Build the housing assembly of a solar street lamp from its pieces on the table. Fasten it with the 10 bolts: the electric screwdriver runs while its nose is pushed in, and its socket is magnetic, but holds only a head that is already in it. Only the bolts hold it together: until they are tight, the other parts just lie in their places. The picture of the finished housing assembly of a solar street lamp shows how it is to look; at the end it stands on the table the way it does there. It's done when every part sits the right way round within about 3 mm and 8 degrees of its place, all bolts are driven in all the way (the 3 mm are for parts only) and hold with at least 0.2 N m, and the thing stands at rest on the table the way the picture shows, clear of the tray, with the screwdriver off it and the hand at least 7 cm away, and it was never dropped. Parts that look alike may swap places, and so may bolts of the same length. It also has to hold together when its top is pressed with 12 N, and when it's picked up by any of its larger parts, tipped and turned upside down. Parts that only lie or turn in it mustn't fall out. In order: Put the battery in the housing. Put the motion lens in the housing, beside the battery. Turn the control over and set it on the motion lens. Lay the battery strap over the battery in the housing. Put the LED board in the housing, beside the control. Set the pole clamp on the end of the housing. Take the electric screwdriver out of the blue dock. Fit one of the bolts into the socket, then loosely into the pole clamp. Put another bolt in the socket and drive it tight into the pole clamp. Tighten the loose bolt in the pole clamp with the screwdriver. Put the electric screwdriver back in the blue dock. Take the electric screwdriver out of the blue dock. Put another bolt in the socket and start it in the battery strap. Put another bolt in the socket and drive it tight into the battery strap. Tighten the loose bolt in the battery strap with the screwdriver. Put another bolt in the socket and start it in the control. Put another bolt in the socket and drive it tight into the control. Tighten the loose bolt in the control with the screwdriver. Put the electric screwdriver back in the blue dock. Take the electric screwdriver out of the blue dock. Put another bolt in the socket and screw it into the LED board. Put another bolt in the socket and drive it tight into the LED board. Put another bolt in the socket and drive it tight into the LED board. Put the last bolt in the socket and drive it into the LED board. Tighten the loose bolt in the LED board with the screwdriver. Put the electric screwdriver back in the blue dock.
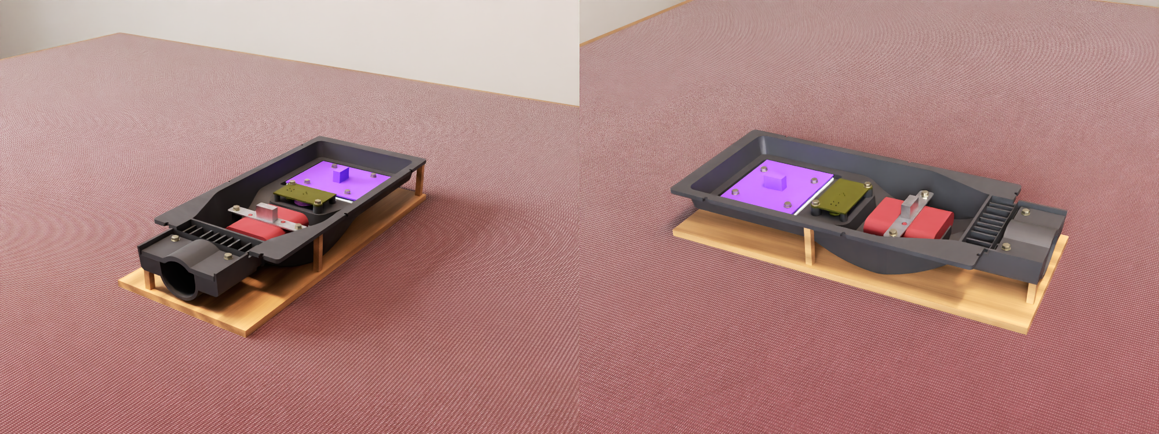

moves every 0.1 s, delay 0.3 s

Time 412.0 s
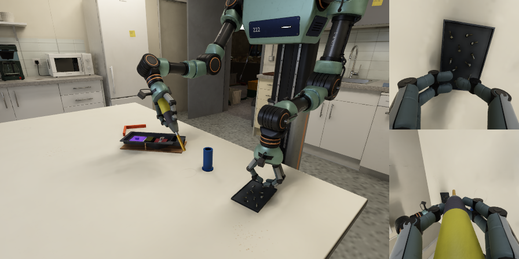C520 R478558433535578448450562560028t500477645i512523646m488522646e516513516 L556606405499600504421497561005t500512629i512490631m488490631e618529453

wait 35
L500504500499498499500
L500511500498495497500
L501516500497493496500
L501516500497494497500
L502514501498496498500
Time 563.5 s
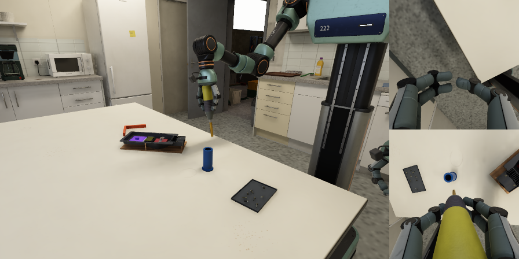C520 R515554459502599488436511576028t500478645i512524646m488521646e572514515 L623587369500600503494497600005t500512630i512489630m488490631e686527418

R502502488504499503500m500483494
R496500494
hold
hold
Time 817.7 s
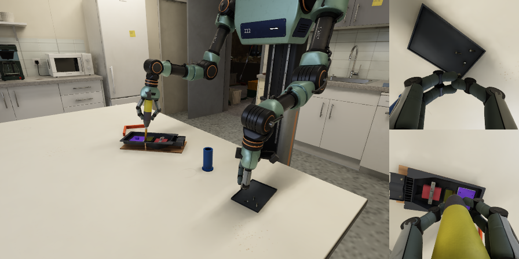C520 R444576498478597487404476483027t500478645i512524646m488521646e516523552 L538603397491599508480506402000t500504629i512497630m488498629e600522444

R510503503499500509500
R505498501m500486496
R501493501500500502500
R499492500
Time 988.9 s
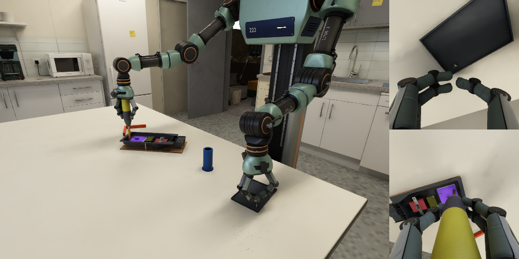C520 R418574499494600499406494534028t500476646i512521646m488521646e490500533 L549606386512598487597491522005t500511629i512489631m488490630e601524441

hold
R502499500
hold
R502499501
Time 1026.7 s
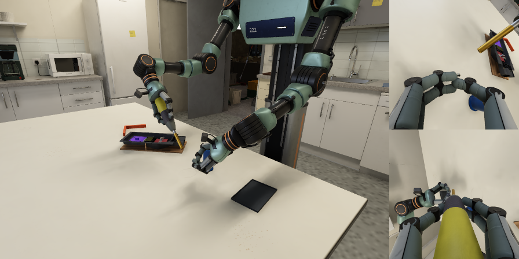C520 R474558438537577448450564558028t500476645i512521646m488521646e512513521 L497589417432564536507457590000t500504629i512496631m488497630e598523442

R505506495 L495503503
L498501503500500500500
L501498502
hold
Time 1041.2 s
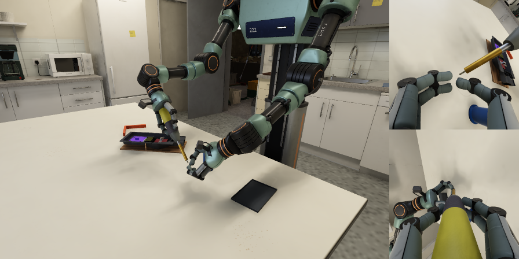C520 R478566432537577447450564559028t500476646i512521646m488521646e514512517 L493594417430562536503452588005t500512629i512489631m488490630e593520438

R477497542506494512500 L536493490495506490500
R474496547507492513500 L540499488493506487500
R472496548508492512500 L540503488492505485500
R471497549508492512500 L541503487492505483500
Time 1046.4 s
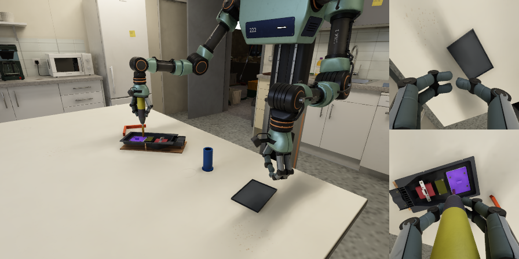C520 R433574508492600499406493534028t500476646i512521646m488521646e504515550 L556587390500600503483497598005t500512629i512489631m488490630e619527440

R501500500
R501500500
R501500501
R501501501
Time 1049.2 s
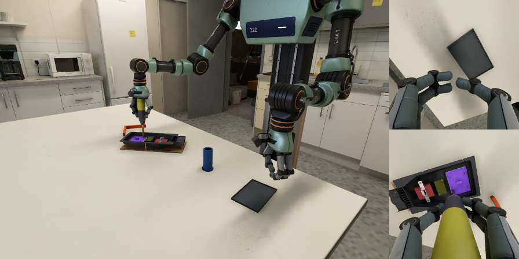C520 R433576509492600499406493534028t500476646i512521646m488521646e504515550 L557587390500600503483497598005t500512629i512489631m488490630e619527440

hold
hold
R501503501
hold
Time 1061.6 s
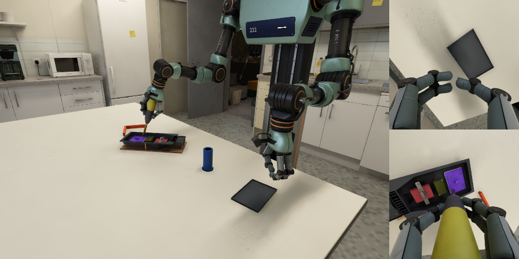C520 R443574505460591512414458531028t500476645i512521646m488521646e525525547 L557587390500600503483497598005t500512629i512489631m488490630e619527440

R492495492494516493500
R492495492494516493500m500483494
R491495493494517492500
R490495493495516492500
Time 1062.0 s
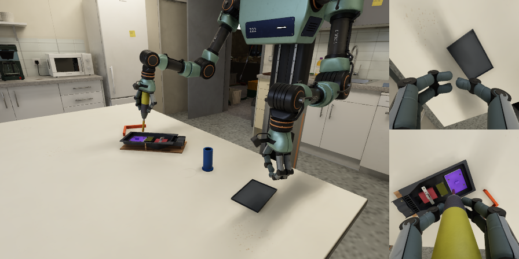C520 R438566504478597505415478548028t500476645i512521646m488521646e512520548 L556587390500600503483497598005t500512629i512489631m488490630e619527440

R491496493496515493500
R494500494497512494500
R497506497498508496500
R500509499499504498500
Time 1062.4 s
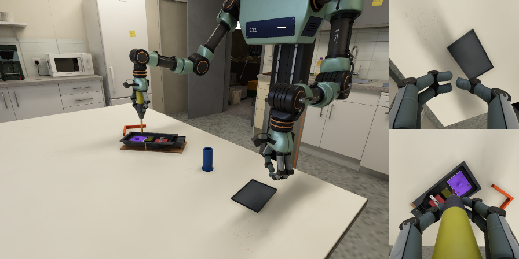C520 R434565501488599502425490566028t500476645i512521646m488521646e504514544 L556587390500600503483497598005t500512629i512489631m488490630e619527440

R501509500
R501506500
R502502500500500501500
hold
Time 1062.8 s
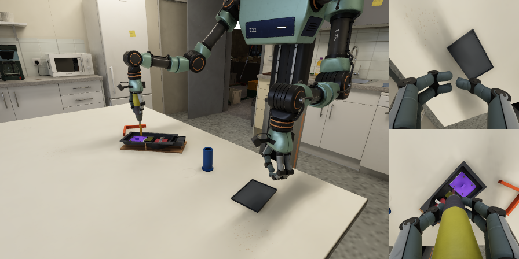C520 R431568499497600499436498577028t500476645i512521646m488521646e500511542 L556587390500600503483497598005t500512629i512489631m488490630e619527440

Ri500479492
hold
hold
hold
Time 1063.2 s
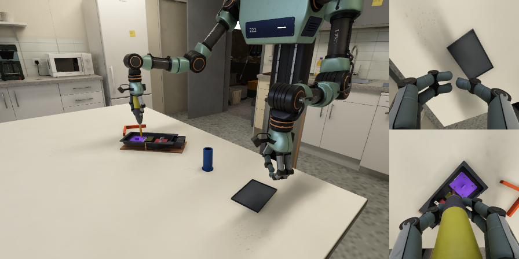C520 R432570498496600499436498577028t500476645i512521646m488521646e500511541 L556587390500600503483497598005t500512629i512489631m488490630e619527440

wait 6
R500498501
R498499500
R497500500
R497500500
R498501500
R499501500
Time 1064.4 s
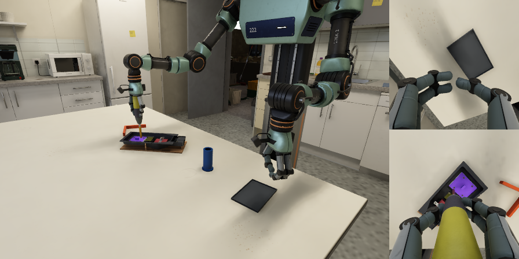C520 R431571498496600499436498577028t500476645i512521646m488521646e500511541 L556587390500600503483497598005t500512629i512489631m488490630e619527440

R501502500
R501502500
R501503500
R501502500
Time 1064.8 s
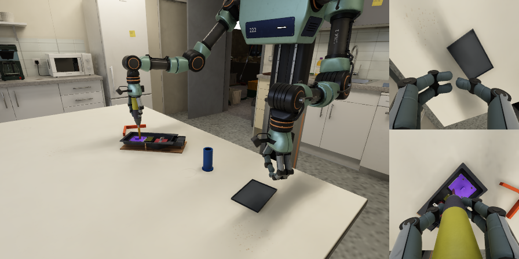C520 R430572498496600499436498577028t500476645i512521646m488521646e499510540 L556587390500600503483497598005t500512629i512489631m488490630e619527440

R502501501
R501499501
R501499501
R501499501
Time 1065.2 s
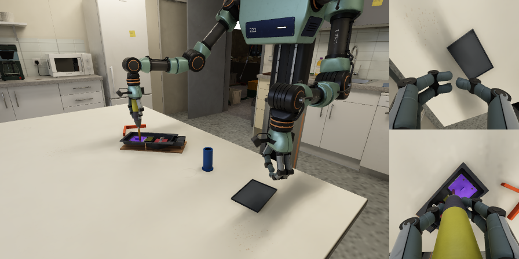C520 R429574498496600499436498577028t500476645i512521646m488521646e499510540 L556587390500600503483497598005t500512629i512489631m488490630e619527440

hold
R502500501
R501500501
R501497500
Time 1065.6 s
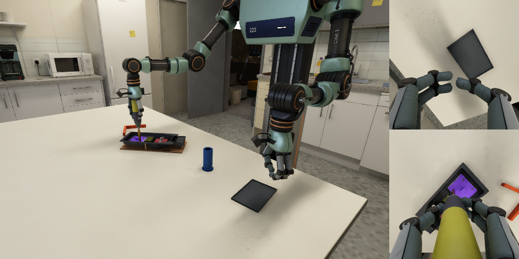C520 R429575498496600499436498577028t500476645i512521646m488521646e499510540 L556587390500600503483497598005t500512629i512489631m488490630e619527440

hold
R501498500
hold
hold
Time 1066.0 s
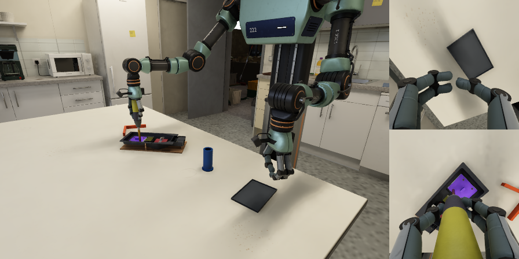C520 R429575498496600499436498577028t500476645i512521646m488521646e499510540 L557587390500600503483497598005t500512629i512489631m488490630e619527440

hold
hold
hold
hold
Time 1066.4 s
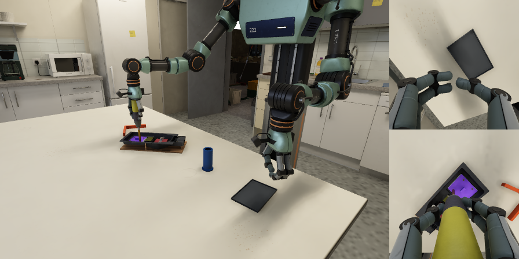C520 R429575498496600499436498577028t500476645i512521646m488521646e499510540 L556587390500600503483497598005t500512629i512489631m488490630e619527440

hold
hold
hold
hold
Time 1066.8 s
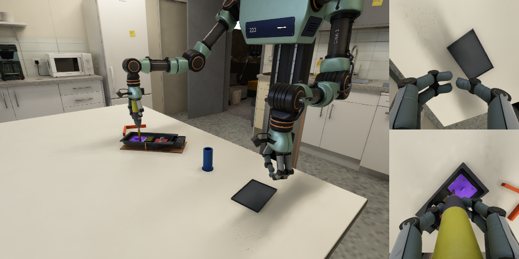C520 R429575498496600499436498577028t500476645i512521646m488521646e499510540 L556587390500600503483497598005t500512629i512489631m488490630e619527440

Rt500524491
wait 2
R501501501
R501504501
R502506501
R502505500
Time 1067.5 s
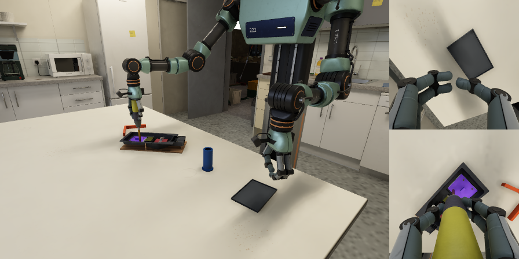C520 R429575498496600499436498577028t500476646i512521646m488521646e499510540 L556587390500600503483497598005t500512629i512489631m488490630e619527440

hold
R501503501
R501504501
hold
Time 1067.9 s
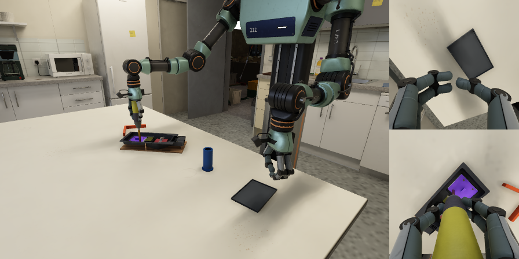C520 R429576498496600499436498577028t500476645i512521646m488521646e499510539 L557587390500600503483497598005t500512629i512489631m488490630e619527440

hold
R502503502
hold
hold
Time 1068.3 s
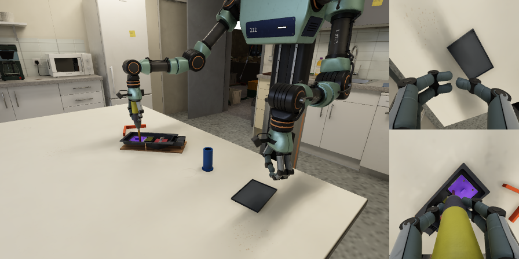C520 R429577498496600499436498577028t500476645i512521646m488521646e499510539 L557587390500600503483497598005t500512629i512489631m488490630e619527440

R502504502
hold
hold
hold
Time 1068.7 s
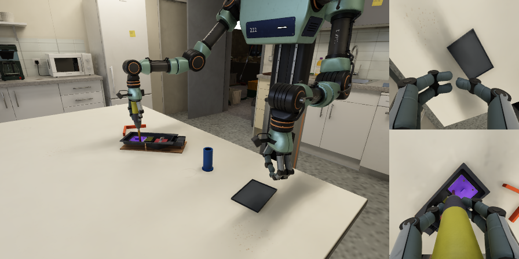C520 R429577498495600499436498577028t500476645i512521646m488521646e499510539 L557587390500600503483497598005t500512629i512489631m488490630e619527440

hold
hold
hold
hold
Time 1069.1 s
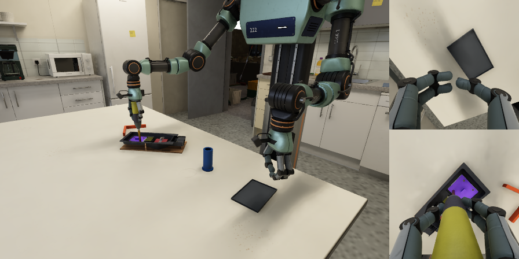C520 R429577498495600499435498576028t500476645i512521646m488521646e499510539 L557587390500600503483497598005t500512629i512489631m488490630e619527440

hold
hold
hold
hold
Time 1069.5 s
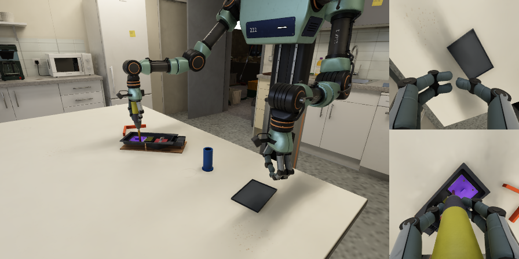C520 R429577498495600499436498577028t500476645i512521646m488521646e499510539 L557587390500600503483497598005t500512629i512489631m488490630e619527440

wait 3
R502504501
hold
hold
R502503502
hold
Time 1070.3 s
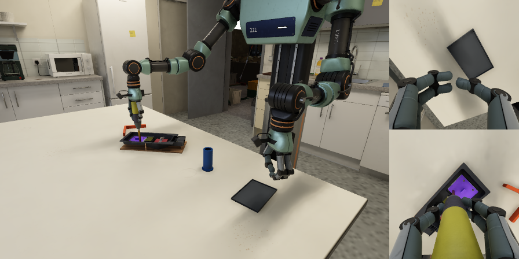C520 R429577498495600499436498577028t500476645i512521646m488521646e499510539 L557587390500600503483497598005t500512629i512489631m488490630e619527440

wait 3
R502501501
R503499500502500501500
R507499496505500504500
R511500491508500507500
R514502487511500509500
R516503484514500511500
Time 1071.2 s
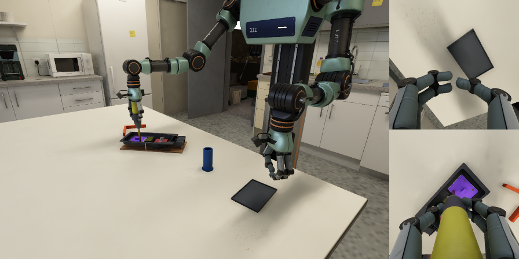C520 R429577498495600499436498577028t500476646i512521646m488521646e499510539 L557587390500600503483497598005t500512629i512489631m488490630e619527440

R516504484515500511500
R515506485514500511500
R512505488511500509500
R509502492508500506500
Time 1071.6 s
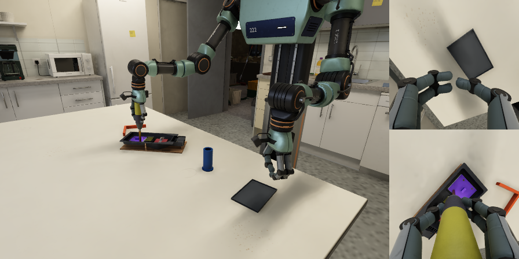C520 R433577494483598514437479575028t500476645i512521646m488521646e506514532 L557587390500600503483497598005t500512629i512489631m488490630e619527440

R504497497504500503500i500479492
R501492500
R500491501500500501500
hold
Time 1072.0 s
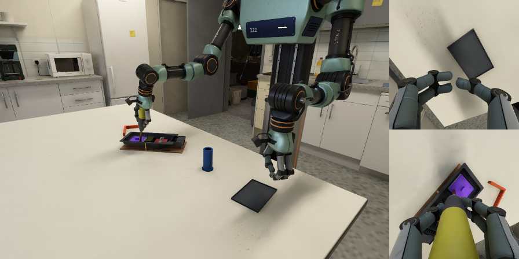C520 R437578489472591529441459570028t500476646i512521646m488521646e514514523 L557587390500600503483497598005t500512629i512489631m488490630e619527440

hold
hold
hold
hold
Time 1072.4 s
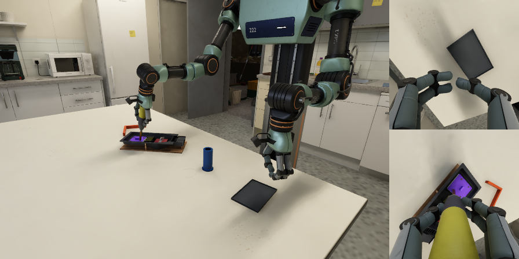C520 R437577489471591531442458569028t500475646i512521646m488521646e514515522 L556587390500600503483497598005t500512629i512489631m488490630e619527440

R501497501
R501497501
hold
hold
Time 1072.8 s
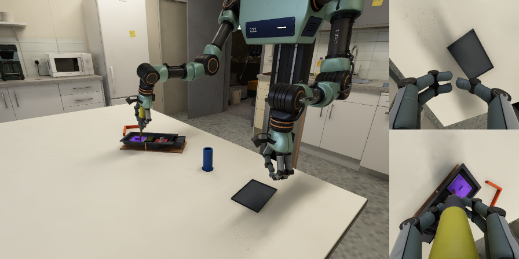C520 R437577489471591531442458569028t500475646i512521646m488521646e514515522 L557587390500600503483497598005t500512629i512489631m488490630e619527440

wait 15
Ri500480492
hold
hold
hold
hold
hold
hold
hold
hold
hold
hold
hold
hold
R500494502499500499500
R498487505496500497500
R496480507494500496500
R495478509493500495500
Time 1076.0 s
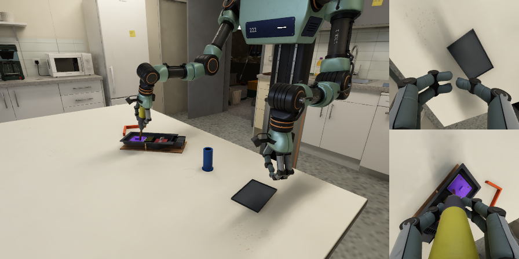C520 R437576489471591531442458569028t500475646i512521646m488521646e514515522 L557587390500600503483497598005t500512629i512489631m488490630e619527440

R495479509494500495500
R496484507495500496500
R498489503497500497500
R500494502
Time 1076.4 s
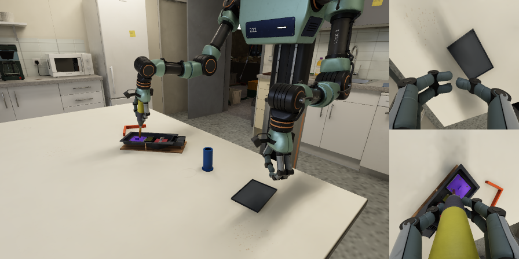C520 R436571491475594524440466572028t500475646i512521646m488521646e512515526 L557587390500600503483497598005t500512629i512489631m488490630e619527440

hold
hold
hold
hold
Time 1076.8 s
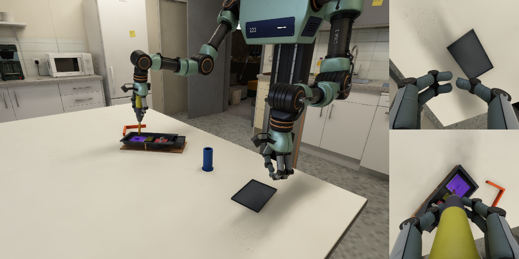C520 R434567492479596520438472574028t500475646i512521646m488521646e509514529 L556587390500600503483497598005t500512629i512489631m488490630e619527440

hold
B497503500
B491511500
B483522500
B475533500
B468541500
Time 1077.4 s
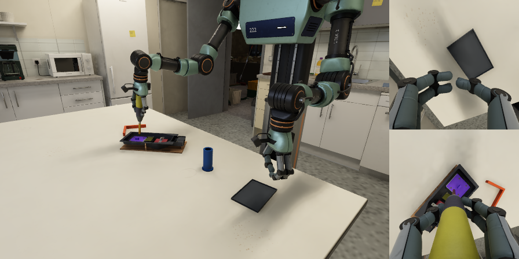C520 R435567492480596520438472574028t500475646i512521646m488521646e509514529 L557587390500600503483497598005t500512629i512489631m488490630e620527440

B462548500
Rt500525490 B459552500
B459553500
B460552500
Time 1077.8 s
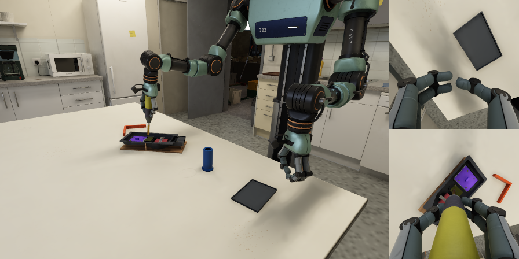C520 R446567490480596520438472574028t500475646i512521646m488521646e524514526 L568587388500600503483497598005t500512629i512489631m488490630e634527437

B463547500
B467541500
B473534500
R499499502 B481525500
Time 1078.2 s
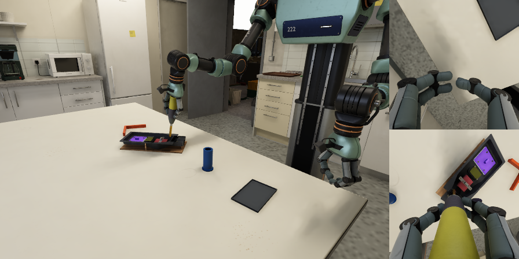C520 R476566483479596520438472574028t500475646i512521646m488521646e550514519 L598587381500600503483497598005t500512629i512489631m488490630e661527430

B489515500
hold
hold
hold
